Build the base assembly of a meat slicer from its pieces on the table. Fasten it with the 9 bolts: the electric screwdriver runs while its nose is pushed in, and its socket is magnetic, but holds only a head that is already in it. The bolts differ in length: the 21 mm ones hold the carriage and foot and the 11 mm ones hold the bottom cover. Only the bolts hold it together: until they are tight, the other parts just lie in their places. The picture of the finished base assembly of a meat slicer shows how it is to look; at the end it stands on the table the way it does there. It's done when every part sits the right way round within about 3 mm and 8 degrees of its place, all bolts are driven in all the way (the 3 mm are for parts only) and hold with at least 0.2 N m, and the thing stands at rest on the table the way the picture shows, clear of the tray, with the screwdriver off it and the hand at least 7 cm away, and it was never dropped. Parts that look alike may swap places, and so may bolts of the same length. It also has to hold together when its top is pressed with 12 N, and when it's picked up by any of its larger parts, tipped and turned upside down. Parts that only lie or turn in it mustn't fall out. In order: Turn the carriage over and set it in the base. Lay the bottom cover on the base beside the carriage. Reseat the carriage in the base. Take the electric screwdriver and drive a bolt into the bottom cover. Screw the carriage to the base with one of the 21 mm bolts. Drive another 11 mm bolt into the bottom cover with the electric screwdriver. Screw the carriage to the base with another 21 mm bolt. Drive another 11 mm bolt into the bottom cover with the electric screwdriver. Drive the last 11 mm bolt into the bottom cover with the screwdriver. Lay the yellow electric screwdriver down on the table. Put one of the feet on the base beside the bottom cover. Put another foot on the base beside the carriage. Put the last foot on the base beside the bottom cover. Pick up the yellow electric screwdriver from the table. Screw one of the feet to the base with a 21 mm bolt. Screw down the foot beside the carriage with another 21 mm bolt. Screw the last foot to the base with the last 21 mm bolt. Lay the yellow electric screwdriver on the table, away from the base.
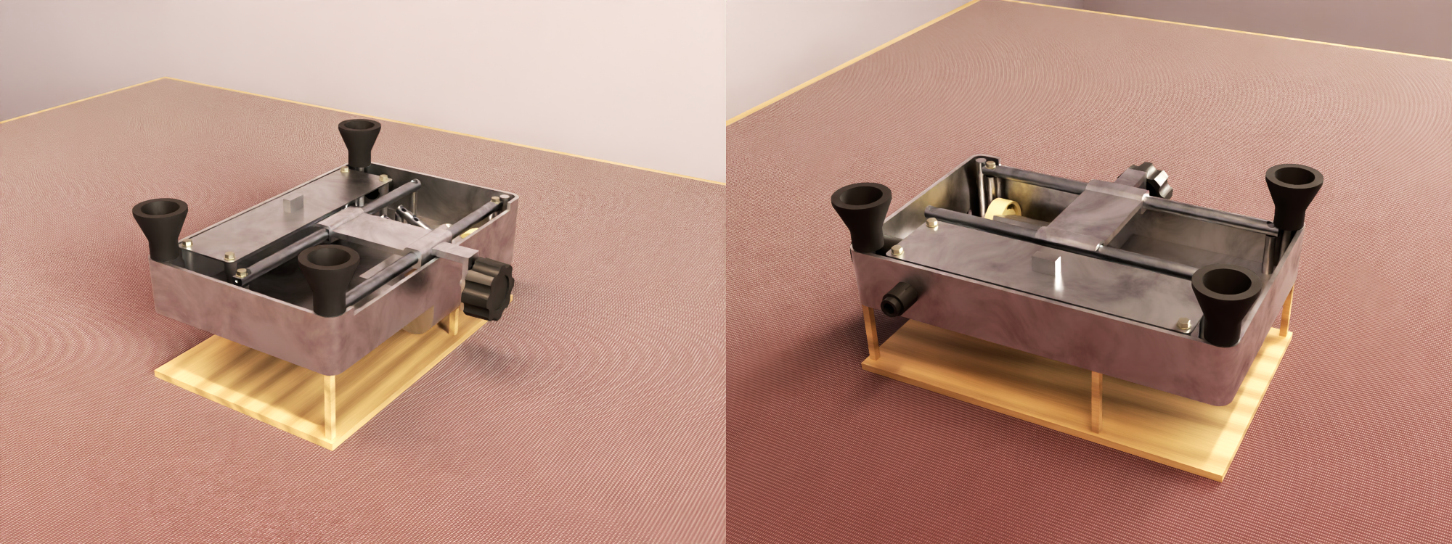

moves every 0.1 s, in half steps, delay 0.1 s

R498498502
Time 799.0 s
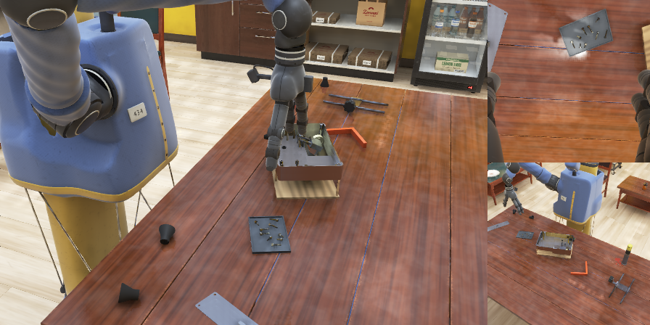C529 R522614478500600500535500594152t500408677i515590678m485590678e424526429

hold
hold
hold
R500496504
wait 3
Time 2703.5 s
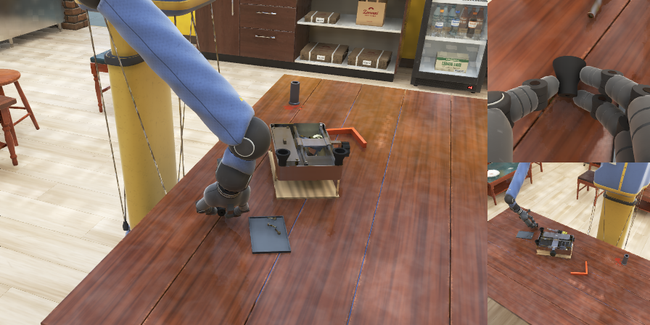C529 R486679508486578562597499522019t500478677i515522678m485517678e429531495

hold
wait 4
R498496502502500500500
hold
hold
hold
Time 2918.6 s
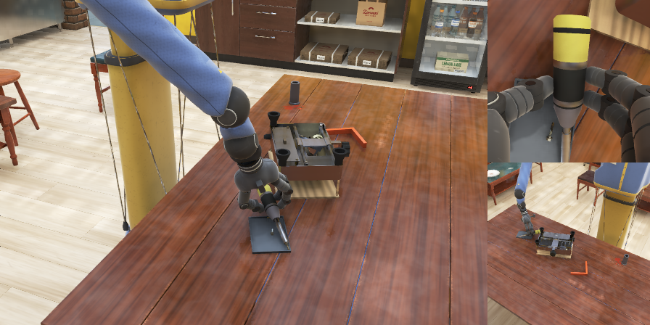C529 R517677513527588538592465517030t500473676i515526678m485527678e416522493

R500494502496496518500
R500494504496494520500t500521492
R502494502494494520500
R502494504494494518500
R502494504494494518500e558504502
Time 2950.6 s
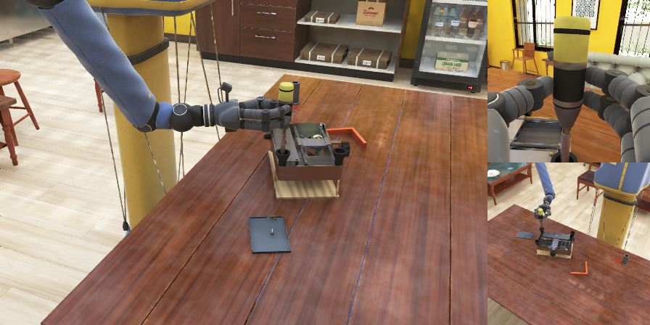C529 R525621539600495506506501400030t500473676i515526678m485526678e401532497

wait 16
R502496504
hold
hold
hold
hold
hold
hold
hold
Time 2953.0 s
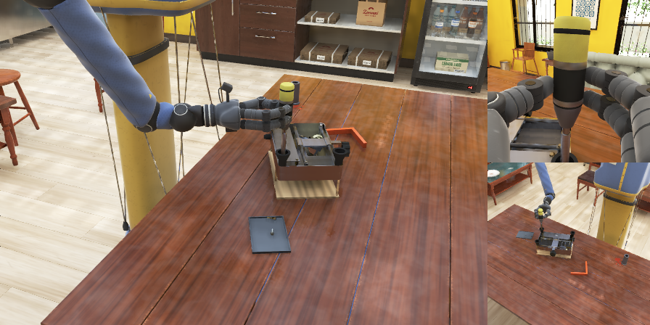C529 R525621539600495506506501400030t500473676i515526678m485526678e401532497

hold
hold
hold
hold
hold
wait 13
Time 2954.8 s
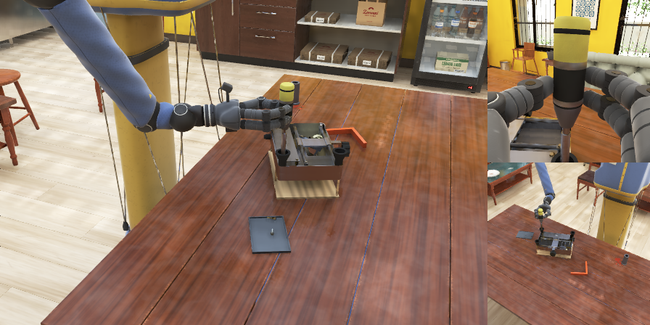C529 R525621539600495506506501400030t500473676i515526678m485526678e401532497

hold
hold
hold
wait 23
R500496502
R500502502
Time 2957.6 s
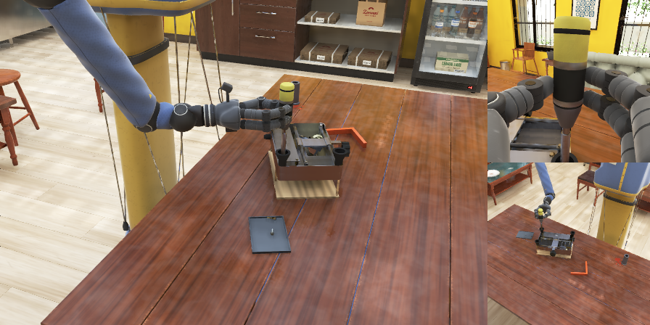C529 R525621539600495506506501400030t500473676i515526678m485526678e401532497

R500508504
R498512504e498520502
R498512502
R498510502
R500504502
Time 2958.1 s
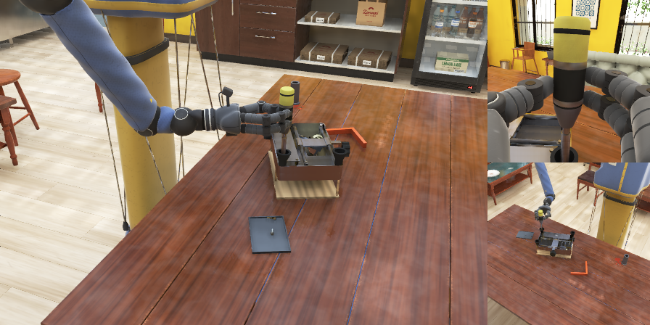C529 R525625539600495506506501400030t500473676i515526678m485526678e401535497

R498496504
hold
hold
R500496502
hold
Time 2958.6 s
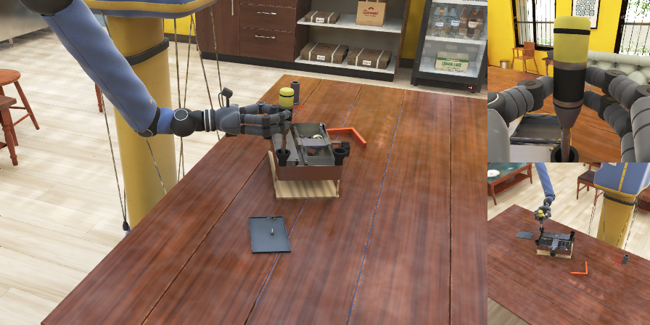C529 R525625539600495506506501400030t500473676i515526678m485526678e401535497

Rt500520493
hold
hold
hold
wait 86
R500500502
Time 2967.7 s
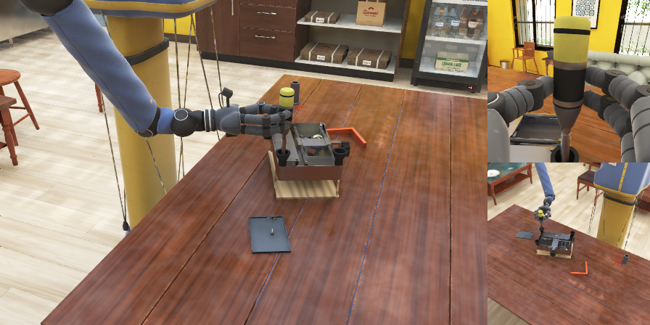C529 R525625539600495506506501400030t500473676i515526678m485526678e401535497

R500506502
R498506504
R498504504
hold
R498502502
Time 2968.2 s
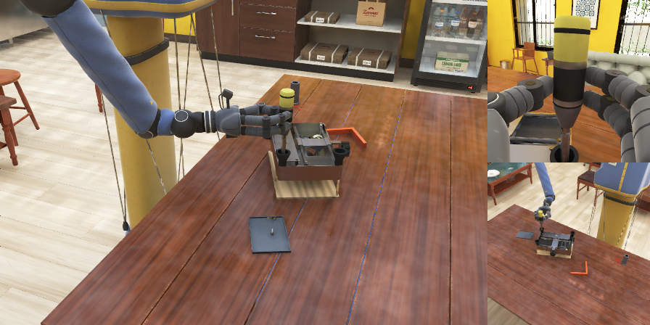C529 R525626539600494506506501400030t500473676i515526678m485526678e402536497

hold
hold
hold
hold
hold
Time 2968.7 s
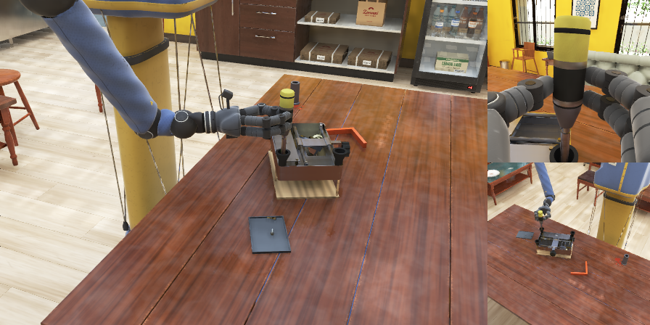C529 R525626539600494506506501400030t500473676i515526678m485526678e402536497

hold
R498498504
R498496504
hold
hold
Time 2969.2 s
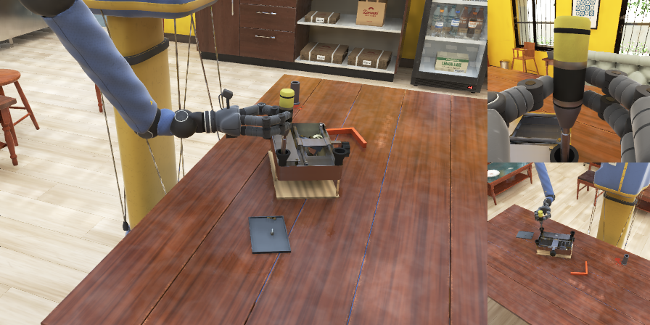C529 R525625539600495506506501400030t500473676i515526678m485526678e401536497

R498498502
hold
hold
hold
hold
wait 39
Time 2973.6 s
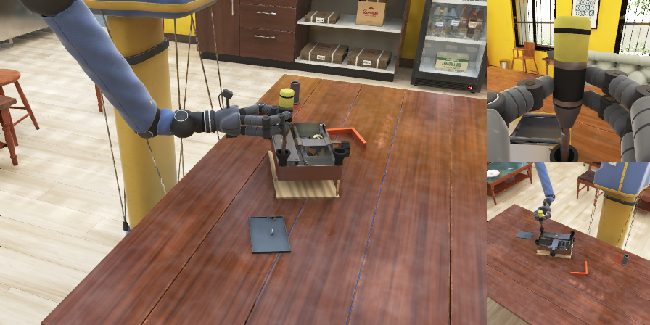C529 R525625539600495506506501400030t500473676i515526678m485526678e401536497

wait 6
R498496504
hold
hold
Rt500515495i500488496m500488496
Rt500504499i500496499m500497499
Rt500499500i500501500m500501500
Rt500498500i500502500m500502500
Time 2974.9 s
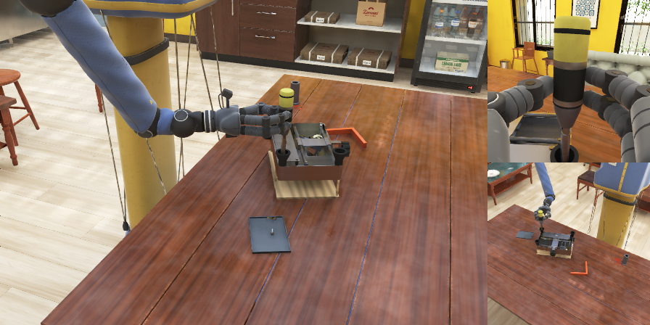C529 R525625539600495506506501400031t500472676i515527678m485527678e401536497

Rt500497500i500503500m500503500
Rt500497500i500503500m500503500
hold
Ri500502500
Rt500499500m500501500
hold
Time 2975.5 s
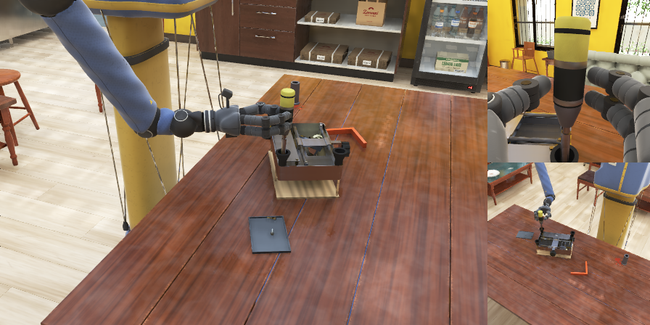C529 R525625539600495506506501400040t500468677i515531678m485531678e401536497

hold
hold
hold
hold
hold
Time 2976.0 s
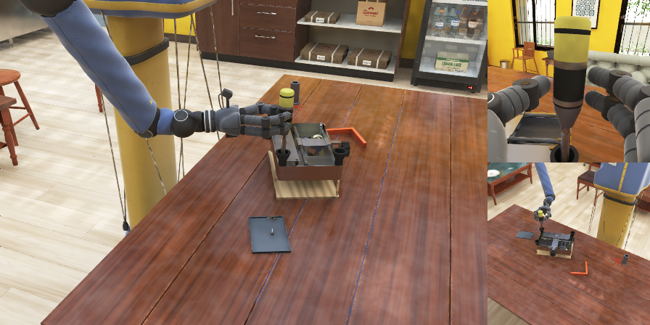C529 R525625539600495506506501400041t500467677i515531678m485531678e401536497

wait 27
R500498502500500502500
R502496504498500510500
R502494504496500512500
R500494504498500508500
hold
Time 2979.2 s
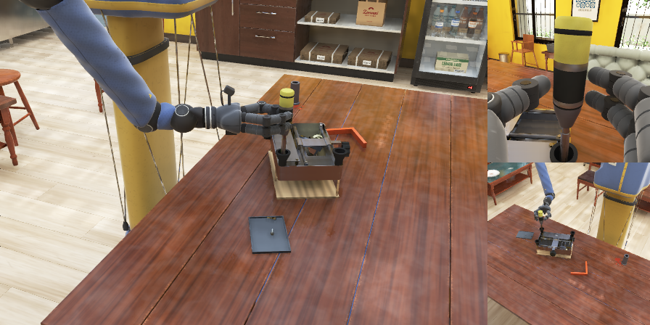C529 R526625539600500506506500400041t500467677i515531678m485531678e399532497

hold
hold
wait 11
Rt500505500i500494500m500495500
hold
Rt500505500i500494500m500495500
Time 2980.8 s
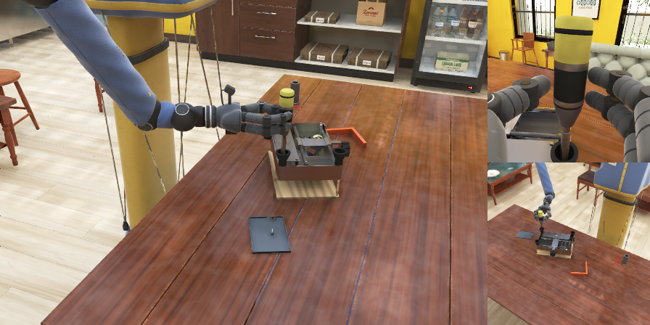C529 R526625539600501506506500400040t500468677i515531678m485531678e399531497

Rt500501500i500494500m500495500
Rt500505499i500496499m500497499
Rt500514495i500490496m500491497
Rt500522492i500485494m500486495
Rt500523491i500484494m500485495
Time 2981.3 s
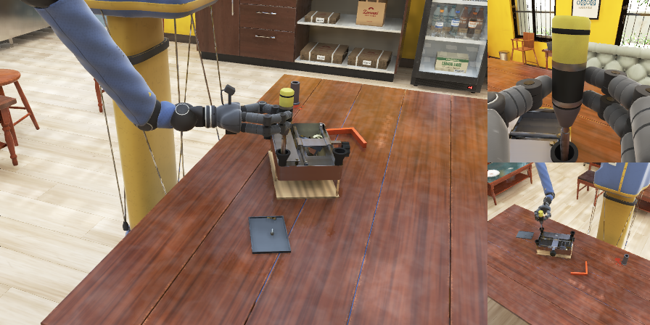C529 R526625539600501506506500400032t500472677i515526678m485526678e399531497

Rt500522492i500483495m500484495
hold
hold
Ri500483494
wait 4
R498500502
R498502502
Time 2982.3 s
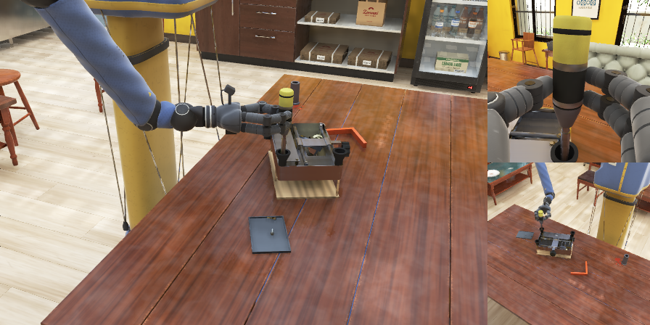C529 R526625539600501506506500400031t500473676i515526678m485526678e399531497

R500502502
R500502502
hold
hold
R498502504
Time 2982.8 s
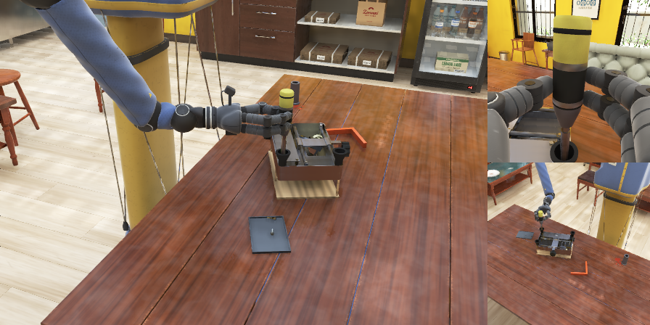C529 R526626539600501506506500400031t500473676i515526678m485526678e399532497

hold
hold
hold
R498502502
hold
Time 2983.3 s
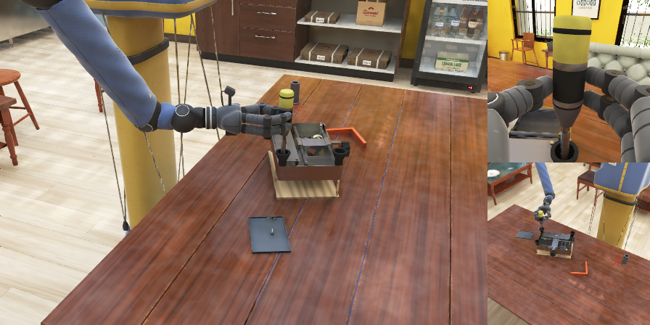C529 R526626539600501506506500400031t500473676i515526678m485526678e399532497

hold
Rt500521493
hold
R498502504
hold
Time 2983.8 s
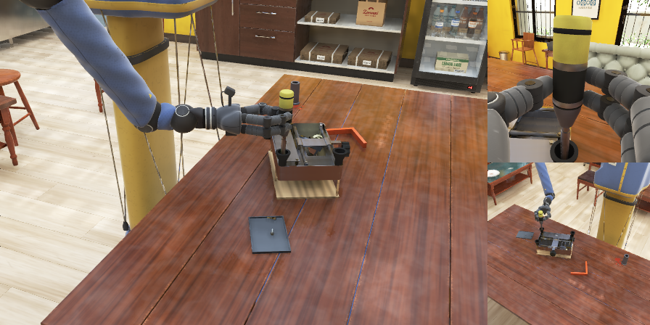C529 R526626539600501506506500400031t500473676i515526678m485526678e399532497

hold
R498502502
hold
hold
hold
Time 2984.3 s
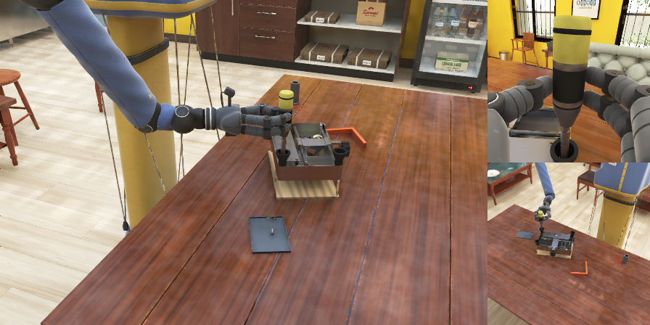C529 R526627539600501506506500400031t500473676i515526678m485526678e399532497

R500502504
hold
hold
hold
R498502502
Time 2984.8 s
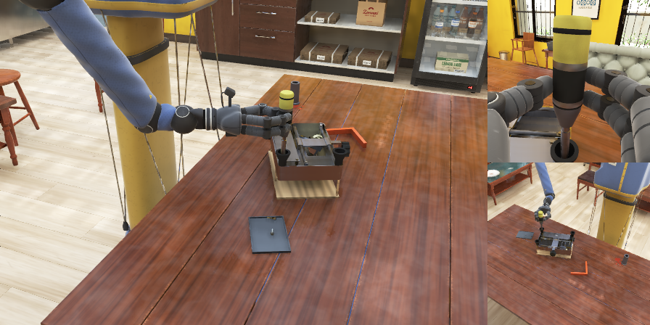C529 R526627539600501506506500400031t500473676i515526678m485526678e400533497

hold
hold
hold
hold
R498502504
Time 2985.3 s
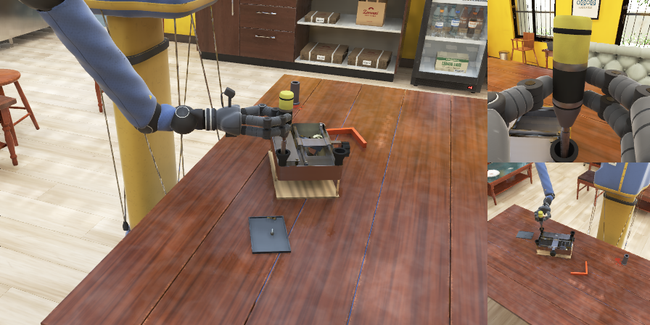C529 R526627539600501506506500400031t500473676i515526678m485526678e400533497

Rt500519493i500481493m500482493
Rm500482494
R500502502t500520493i500482494m500483494
hold
hold
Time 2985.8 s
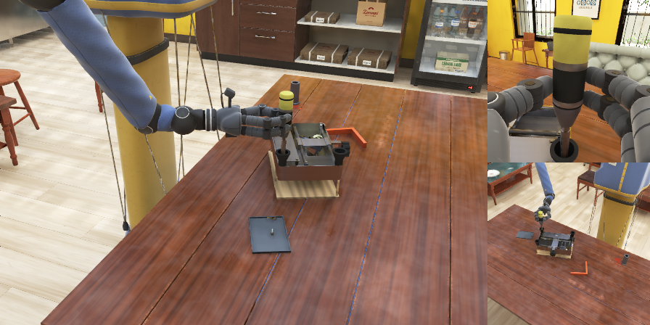C529 R526627539600501506506500400030t500473676i515526678m485526678e400533497

hold
hold
R498502504
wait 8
Re362548549
hold
